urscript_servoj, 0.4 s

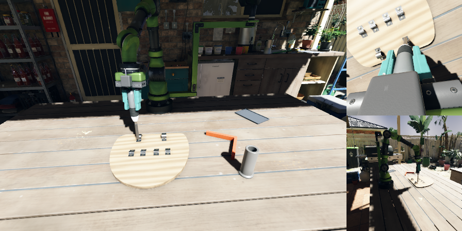R joints 8 4 -6 116 -16 60 -16, 354 -88 178, 15 -4 -99, -24 -97 0, 32. Camera 906 29 422, -88 5 -47, 7 100 -2
servoj([0.1418, 0.0655, -0.1029, 2.0257, -0.2761, 1.0443, -0.2766])
rq_move(169)

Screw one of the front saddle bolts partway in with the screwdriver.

servoj([0.1416, 0.0605, -0.1028, 2.0476, -0.2706, 1.0231, -0.2697])
rq_move(254)
